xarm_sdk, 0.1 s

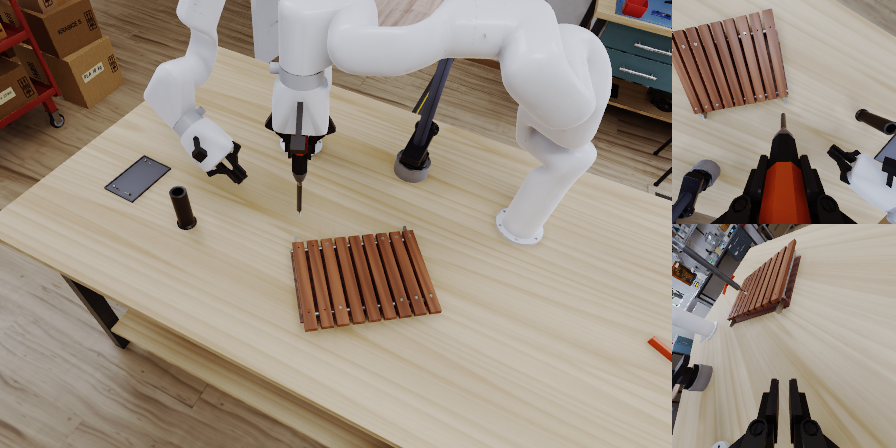R 326 -375 88, 10 84 -54, 60 -48 -64, 10. L 379 -168 313, 0 -1 -100, 42 -91 1, 30. Camera 958 134 887, -59 -21 -78, -42 90 8
right.set_servo_cartesian([325.7, -375.0, 88.3, -130.1, -33.6, 18.1])
right.set_gripper_position(97)
left.set_servo_cartesian([379.1, -167.6, 313.3, 179.6, 0.4, 24.9])
left.set_gripper_position(291)

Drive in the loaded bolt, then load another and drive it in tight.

right.set_servo_cartesian([328.9, -416.5, 89.5, -132.2, -15.4, 7.4])
left.set_servo_cartesian([418.7, -131.3, 308.2, 179.5, 0.9, 26.0])
left.set_gripper_position(0)
